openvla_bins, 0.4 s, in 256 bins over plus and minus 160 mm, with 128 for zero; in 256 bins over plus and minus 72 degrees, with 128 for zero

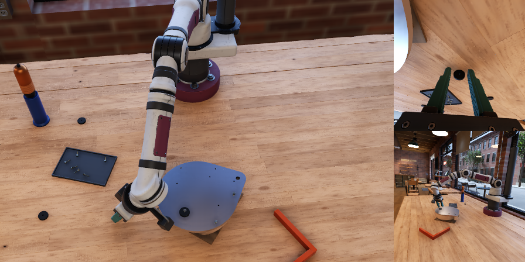R -182 197 1053, -37 35 86, -61 61 -51, 33. Camera 954, 0 -64 -77

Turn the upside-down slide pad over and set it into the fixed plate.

128 129 129 128 128 128 0
